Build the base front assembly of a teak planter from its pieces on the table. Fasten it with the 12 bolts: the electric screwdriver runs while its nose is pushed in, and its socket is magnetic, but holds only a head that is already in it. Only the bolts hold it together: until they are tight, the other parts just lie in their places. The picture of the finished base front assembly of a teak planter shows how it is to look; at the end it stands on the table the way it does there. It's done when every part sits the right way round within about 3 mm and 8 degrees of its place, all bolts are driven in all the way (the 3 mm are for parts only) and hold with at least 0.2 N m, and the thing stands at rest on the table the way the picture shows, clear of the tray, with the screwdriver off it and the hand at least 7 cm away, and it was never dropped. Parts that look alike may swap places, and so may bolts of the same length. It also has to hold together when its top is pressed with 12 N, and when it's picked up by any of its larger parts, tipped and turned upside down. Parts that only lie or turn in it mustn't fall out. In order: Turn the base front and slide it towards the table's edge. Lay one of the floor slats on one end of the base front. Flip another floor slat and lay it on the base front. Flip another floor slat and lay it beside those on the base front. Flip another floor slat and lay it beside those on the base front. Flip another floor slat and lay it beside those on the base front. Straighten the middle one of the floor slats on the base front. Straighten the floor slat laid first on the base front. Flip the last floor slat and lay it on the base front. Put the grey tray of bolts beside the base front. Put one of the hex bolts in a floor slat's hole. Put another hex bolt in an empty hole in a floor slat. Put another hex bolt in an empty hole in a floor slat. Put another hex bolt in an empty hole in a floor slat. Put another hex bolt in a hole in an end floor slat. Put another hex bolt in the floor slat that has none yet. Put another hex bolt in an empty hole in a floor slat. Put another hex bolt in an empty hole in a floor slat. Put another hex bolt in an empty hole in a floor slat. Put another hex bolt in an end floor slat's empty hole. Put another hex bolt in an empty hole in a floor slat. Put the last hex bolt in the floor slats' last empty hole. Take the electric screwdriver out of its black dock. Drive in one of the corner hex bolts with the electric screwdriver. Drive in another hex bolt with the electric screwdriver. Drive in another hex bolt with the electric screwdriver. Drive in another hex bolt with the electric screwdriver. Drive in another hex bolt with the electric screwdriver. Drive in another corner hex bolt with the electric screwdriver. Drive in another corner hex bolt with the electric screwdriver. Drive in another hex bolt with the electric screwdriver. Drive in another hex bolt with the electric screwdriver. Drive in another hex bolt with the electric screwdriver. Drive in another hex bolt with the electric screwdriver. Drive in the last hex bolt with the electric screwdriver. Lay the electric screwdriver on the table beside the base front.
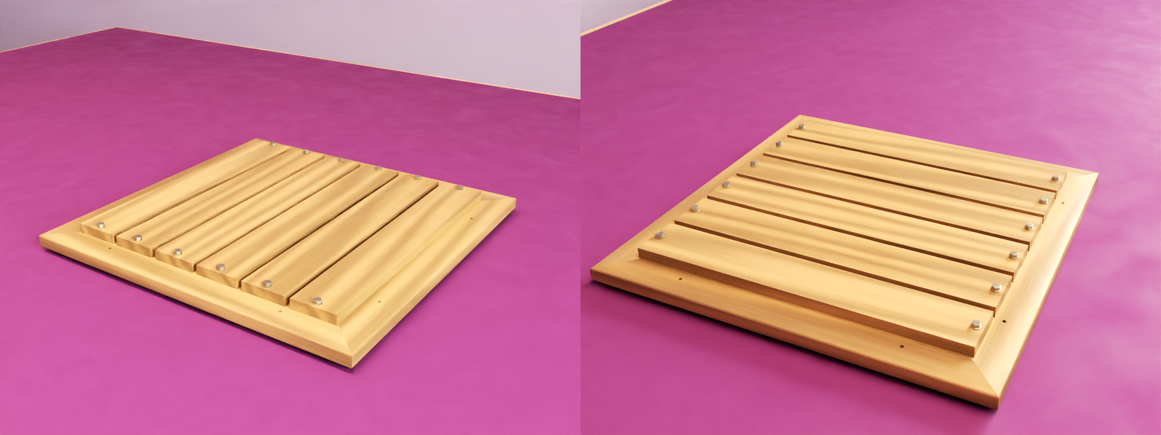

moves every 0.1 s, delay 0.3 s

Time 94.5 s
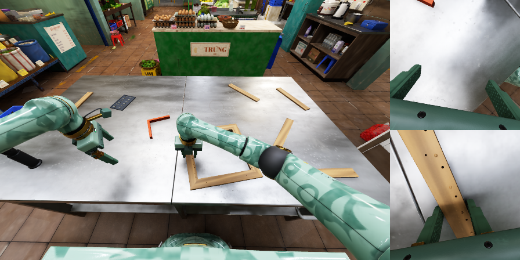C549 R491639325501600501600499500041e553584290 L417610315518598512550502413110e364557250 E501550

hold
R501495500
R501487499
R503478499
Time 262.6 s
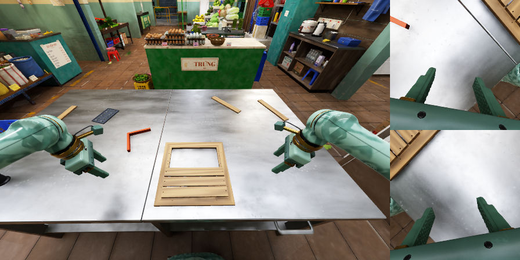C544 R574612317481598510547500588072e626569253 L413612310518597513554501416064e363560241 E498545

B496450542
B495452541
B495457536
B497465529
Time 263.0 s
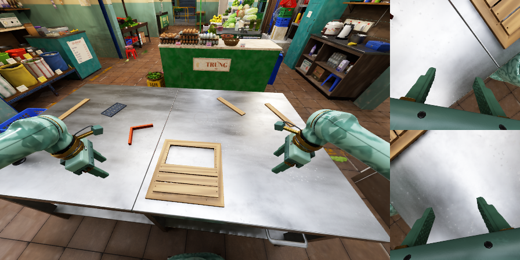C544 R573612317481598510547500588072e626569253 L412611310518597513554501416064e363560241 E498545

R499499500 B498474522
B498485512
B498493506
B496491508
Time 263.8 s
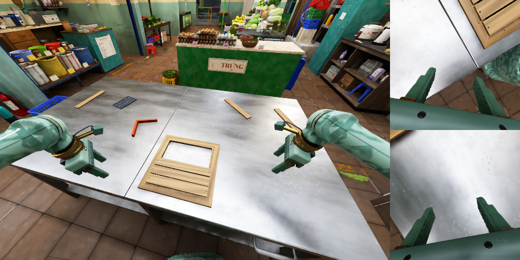C544 R574611317481598510547500588072e627569253 L413612309519597513554501416064e364560241 E498545

B484457539
B483456540
B483457539
B484460536
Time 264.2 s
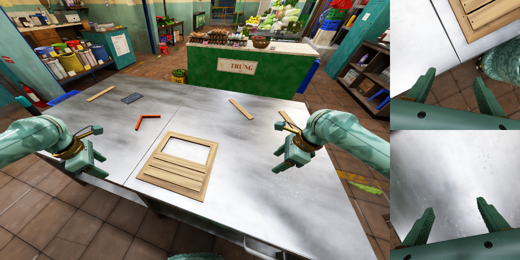C544 R574612317481598510547500588072e626569253 L413612310518597513554501416064e363560241 E498545

B487465531
B489472524
B492481516
B496491508
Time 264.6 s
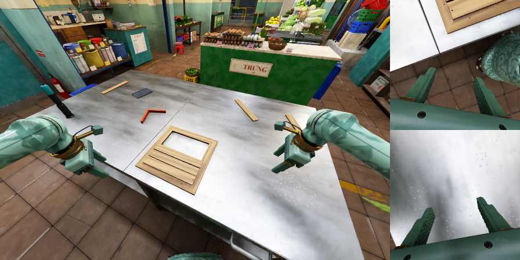C544 R573612317481598510547500588072e626569254 L412611310518597513554501416064e363560241 E498545

hold
hold
hold
hold
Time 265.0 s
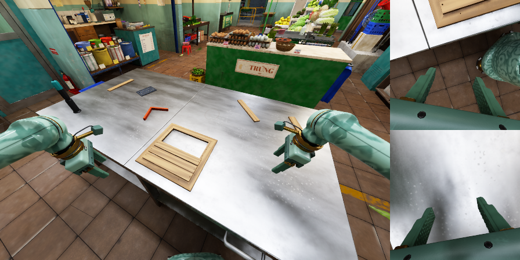C544 R573612317481598510547500588072e626569253 L412611310518597513554501416064e363560241 E498545

hold
hold
hold
hold
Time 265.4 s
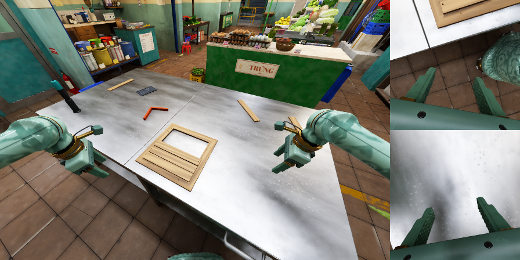C544 R573612317481598510547500588072e626569253 L412611310518597513554501416064e363560241 E498545

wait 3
E497499
E480491
E450477
E415462
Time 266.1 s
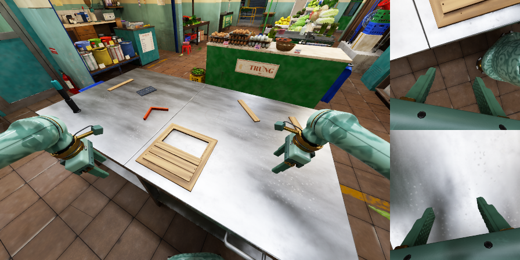C544 R573612317481598510547500588072e626569254 L412612309518597513554501416064e363560241 E498545

E388450
E377445
E383447
E406458
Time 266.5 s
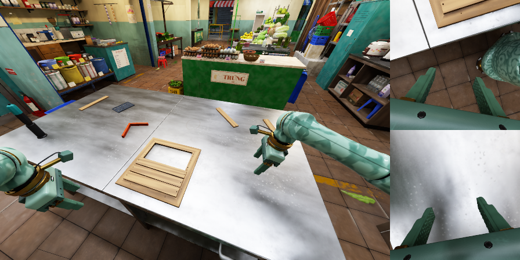C537 R545615334479598504520500598072e613572288 L393614281514597518575501434064e365563202 E481537

E441473
hold
hold
hold
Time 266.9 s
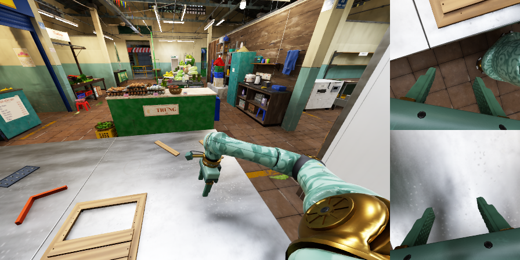C526 R496619343479598495477500597072e577577330 L379619232505597522596501472064e387568148 E456526

hold
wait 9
R502500504501502500500
R503500511501504501500
R507501524503509503500
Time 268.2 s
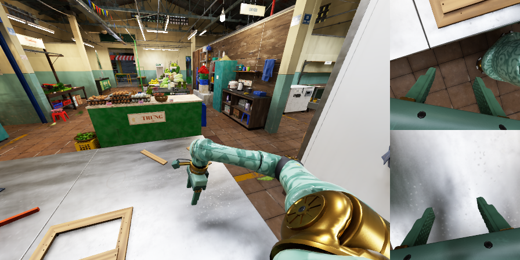C525 R492620343479598494474500596072e573577332 L379620227504597522597501475064e390568144 E454525

R510503536505515504500
R512503544505518505500
R512502546505518506500
R513502546506518506500e510498495
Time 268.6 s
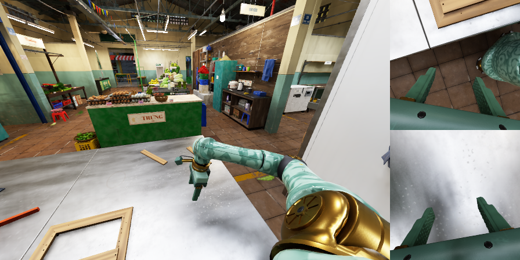C525 R494620353476597501487495599072e577576331 L379620227504597522597501475064e390568144 E454525

R515502546506519507500
R515502547506519508500
R515502550506519508500
R515502550505519509500
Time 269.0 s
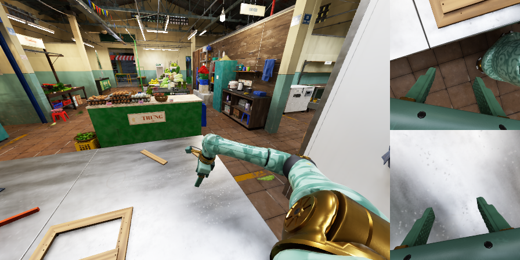C525 R500621372470594515514488598072e581574330 L379620227504597522597501475064e390568144 E454525

R515502549505518510500e496512497
R515502547504517510500
R514502547504517510500
R515502548505517511500
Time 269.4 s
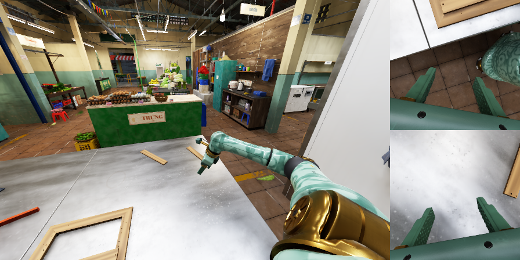C525 R507622393464588531542486590072e581577328 L379620227504597522597501475064e390568144 E454525

R517502548505518512500
R517502547504517513500
R515502547504516513500
R512506542503514511500
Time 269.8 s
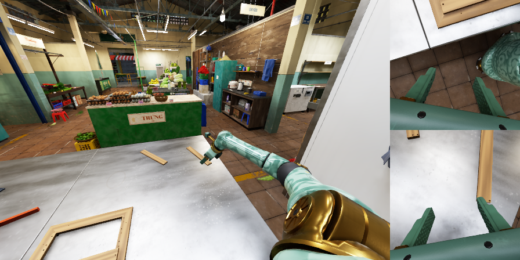C525 R514624413460580545564490576072e576582329 L379620227504597522597501475064e390568144 E454525

R507511532503511508500
R504517520502507506500
R502524509
R501522502501502501500
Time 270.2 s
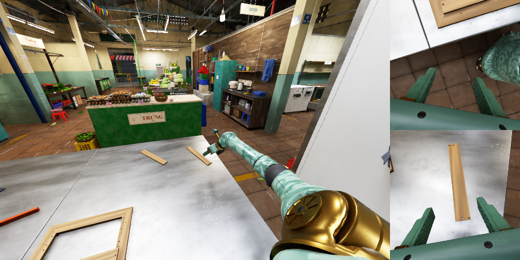C525 R519626429458573554578499563072e568585331 L379620227504597522597501475064e390568144 E454525

R500515500501501500500
R500508499
hold
hold
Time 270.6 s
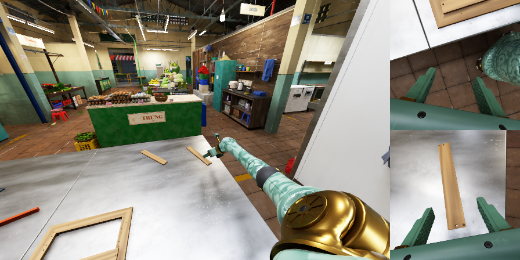C525 R520635433458570557581501559072e561589331 L379620227504597522597501475064e390568144 E454525

hold
hold
R500499500
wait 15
R500500500500500500490
R499503499
R498508499
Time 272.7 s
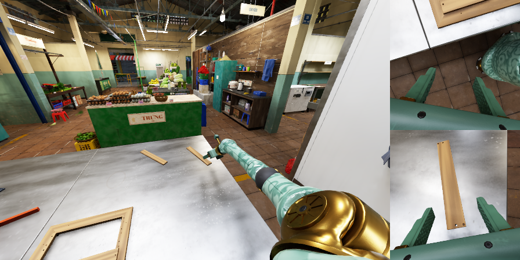C525 R520636433458570557581500559072e561589331 L379620227504597522597501475064e390568144 E454525

R497515497
R494520496
R495521497
R497518499
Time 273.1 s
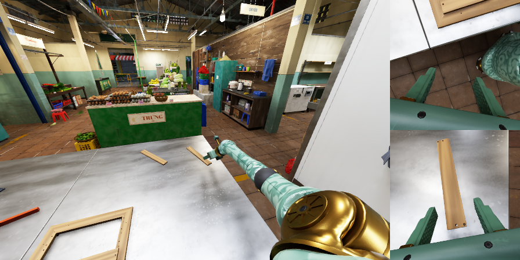C525 R519639432458570557581500559062e559590331 L379620227504597522597501475064e390568144 E454525

R500513500
R500508500
hold
hold
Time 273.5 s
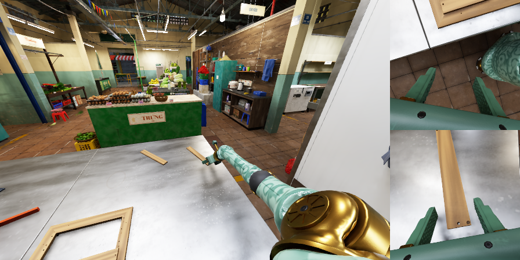C525 R517647432457570557581501559062e555592331 L379620227504597522597501475064e390568144 E454525

hold
hold
R500500500500500500460
R501500500500500500460
R500500500500500500460
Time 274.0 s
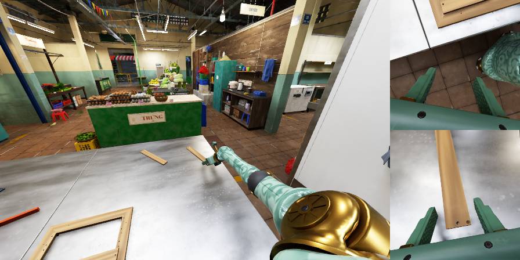C525 R517648432458570558581500559062e554592331 L379620227504597522597501475064e390568144 E454525

R500500500500500500490
R500500500500500500490
R500500500500500500490
hold
hold
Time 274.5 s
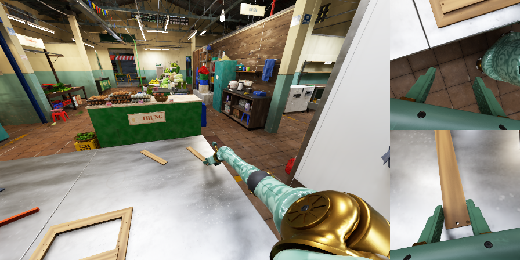C525 R517648432458570558581500559038e554592331 L379620227504597522597501475064e390568144 E454525

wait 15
R500495500 L501499502501500499500
R501489500 L503497504502501498500
R500477499500500501500 L505495507504502497500
R497469496500499502500 L506494509506502496500
R492470488500495503500 L509492515510503494500
R486477480499492505500 L512489520512504491500
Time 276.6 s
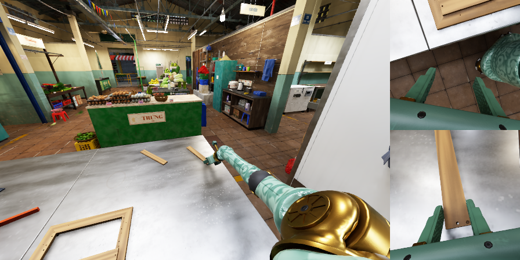C525 R518646432458570557581500559038e556592331 L380619228506597523597500475064e390568144 E454525

R478483470498488508500 L514487521513505490500
R470486461498484510500 L514486521513505490500
R466487454498482511500 L514487520514505491500
R466486452498482512500 L513487519514504491500
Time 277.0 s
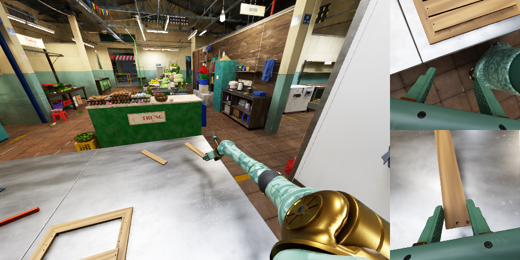C525 R513634426450568553576505565038e566591328 L384615236518591537595494469064e390570144 E454525

R467485452498482512500 L514486519513504491500
R467484451498483512500 L515485519513504491500
R469485454499484512500 L516484520515504490500
R472486457499484512500 L516483521516504490500
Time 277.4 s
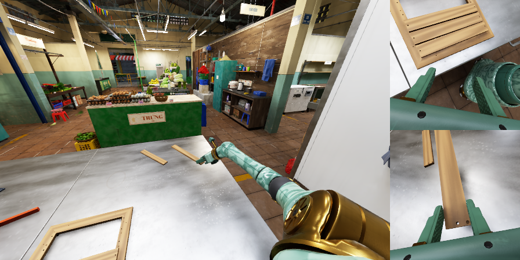C525 R499629407429560536556517581038e573595322 L390610244532579552591488461064e390573146 E454525

R472485458499484513500 L515484522516504491500
R470485456499484513500 L514486521515504491500
R470484455500484513500 L512487519514503491500
R471484454500484514500 L510486518514503491500
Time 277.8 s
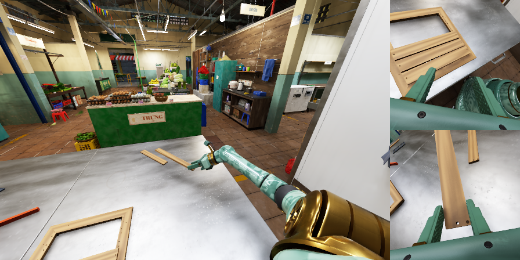C525 R488624390416550520536525590038e574598319 L396603252544564563587485454064e391577148 E454525

R470485455500484514500 L511485519514503492500
R470487457500484514500 L513486519514503492500
R470487458500485515500 L515485520515502491500
R472487457499486515500 L515484520517502490500
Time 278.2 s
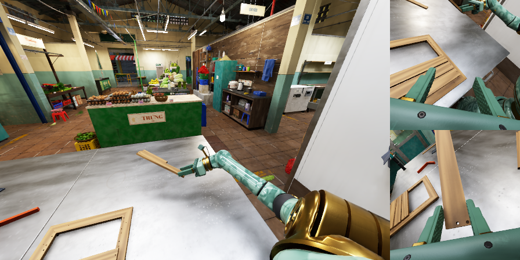C525 R474617369405531496506530595038e569605313 L401597261556540572582485445064e394588154 E454525

R475486456499486514500 L514483519516502491500
R476484455500486514500 L512484517515502492500
R474484455500486515500 L512485517514502492500
R473485455500487515500 L513486517514501492500
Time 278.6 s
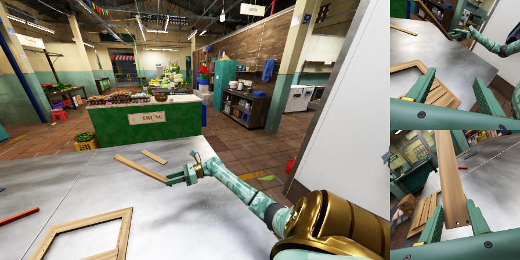C525 R463612353403514478482529594038e563610310 L407591269562518576578487439064e397595160 E454525

R472485455499487515500 L512485518515501492500
R472483455499487516500 L511485518515501491500
R474484456499488516500 L510485518515501491500
R477485457499489515500 L509486516514501492500
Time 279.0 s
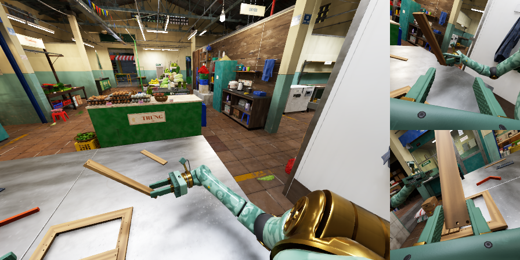C525 R450605332410491457456522587038e550617304 L413584277565492576575492434064e405607172 E454525

R478486458499489514500 L507488513511500494500
R478486460499489514500 L506490510508500495500e516510519
R482490469500491511500 L504494506505500497500
R489494481500495507500 L502498503503500498500e511506510
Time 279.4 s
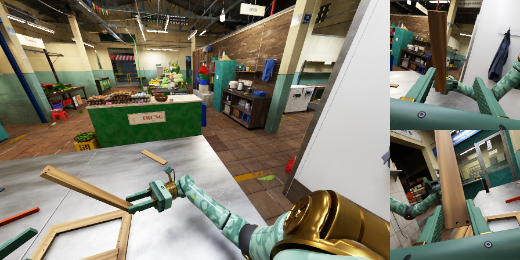C525 R439598313424471442437511577038e536621298 L416578284564468570573498432064e412613183 E454525

R495496491500498503500 L501499501502500499500
R499499497500499501500
hold
hold
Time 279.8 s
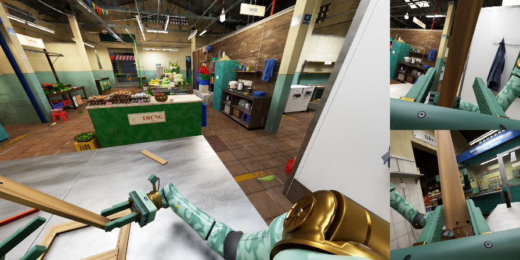C525 R433595302435461435429501570038e528621296 L418576287562461567573499432064e417616188 E454525

hold
hold
B501502498
B505511490
B510524477
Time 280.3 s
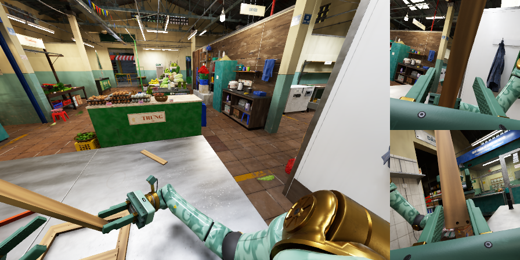C525 R432595302436461434428501570038e528621296 L418576287562460567573500432064e417616188 E454525

B516536465
B521545456
B524551450
B525553449
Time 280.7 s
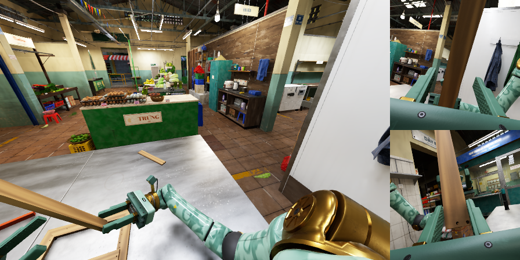C525 R432595302436461434428501570038e527621296 L417575287562460567573500432064e416616188 E454525

B524551452
B520544458
B515533468
B509520481
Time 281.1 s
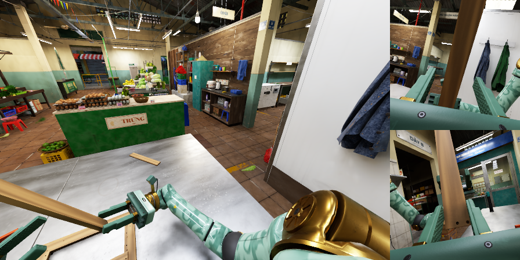C525 R433595302436461434428501570038e528621296 L418576287562460567573500432064e417616188 E454525

B503510491
B502514489
B504526478
B506539466
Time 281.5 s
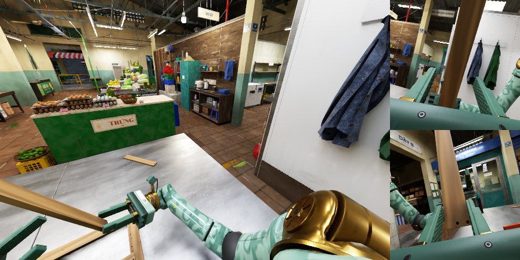C525 R433595302436461434428501570038e528621296 L418576287563460567573500432064e417616188 E454525

B508549458
B509556452
B510557450
B510554453
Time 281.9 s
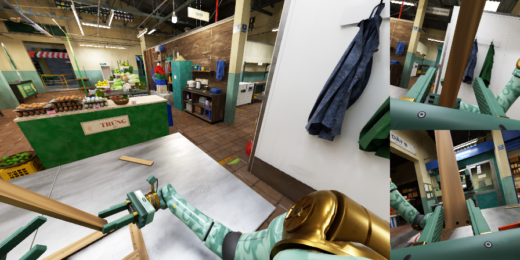C525 R432595302436461434428501570038e527621296 L418576287562460567573500432064e416616188 E454525

B508546461
B505535470
B503521482
hold
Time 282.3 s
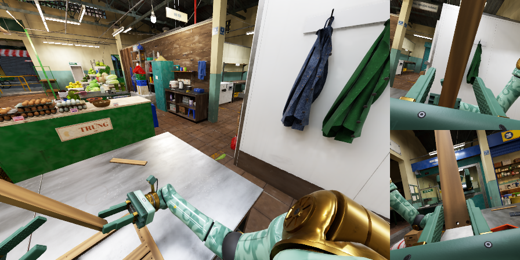C525 R433595302436461434428501570038e528621296 L418576287562460567573500432064e417616188 E454525

hold
hold
hold
L500500499
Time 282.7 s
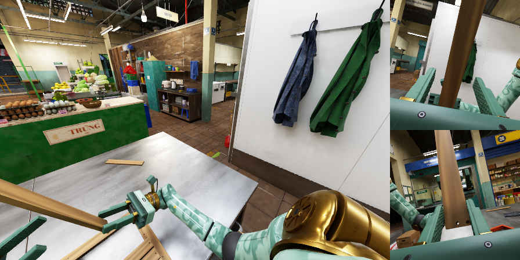C525 R432595302436461434428501570038e527621296 L418576287563460567573500432064e416616187 E454525

hold
hold
hold
hold
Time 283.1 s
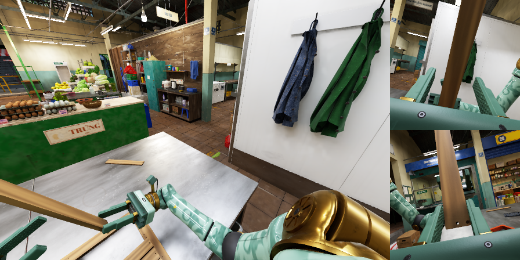C525 R432595302436461434428501570038e528621296 L418576287562460567573500432064e417616188 E454525

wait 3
E510505
E535515
E569530
E601544
E621553
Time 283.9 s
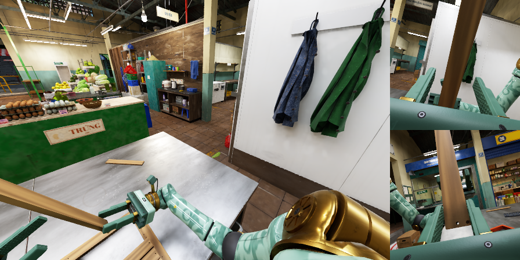C525 R434594303435461435429501571038e529620295 L419575288564460566572500431064e416616189 E455526

E625555
E611549
E582536
hold
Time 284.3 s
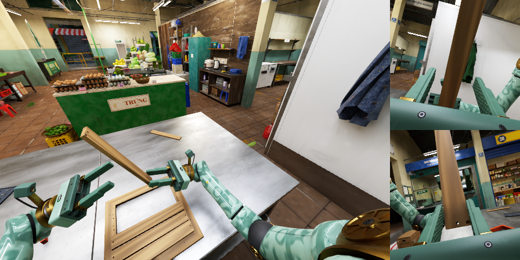C535 R470590323414461467464501593038e554616277 L450571315585460535538500408064e408611225 E479536

hold
hold
hold
hold
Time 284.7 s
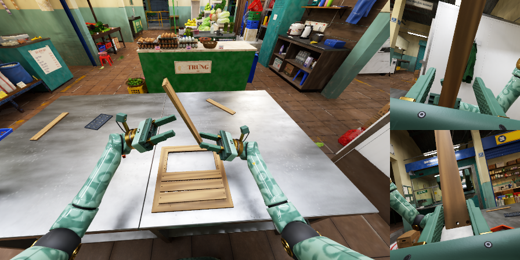C544 R503587327408461497496501600038e568613257 L483568327592460505505500400064e413608256 E499545

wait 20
L501499499
L503498499
L507497499
L511495498
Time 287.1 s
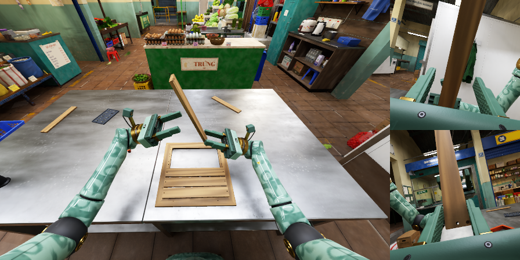C544 R505587327408461498498501600038e568613256 L484567327592460504504500400064e413608257 E499545

L514494498501500499500
L514493499
L513494499
L511495499
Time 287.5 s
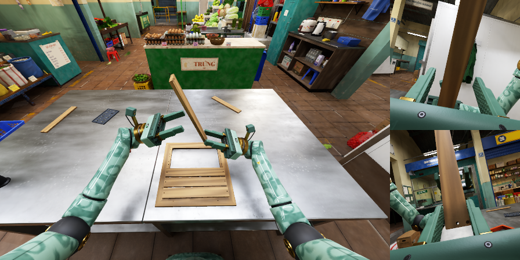C544 R505587327408461498498501600038e568613256 L488566327592460504504500400064e416608258 E499545

L509496500
L506497500
hold
hold
